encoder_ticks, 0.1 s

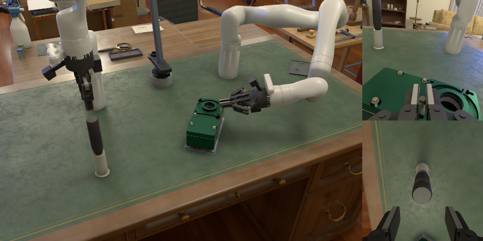R joints -15 16 -7 89 2 75 97, 475 -401 301, 0 0 -100, -100 0 0, 54. L joints -30 77 -50 87 -24 67 117, 458 80 145, -42 -89 -19, -91 39 15, 7. Camera 1319 -482 829, -73 32 -60, 40 91 0
1878,2234,1966,3055,2075,2904,3156,54,1712,2919,1476,3038,1778,2810,3383,7

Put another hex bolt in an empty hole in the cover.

1877,2234,1966,3055,2075,2904,3157,54,1714,2953,1447,3022,1793,2806,3454,0
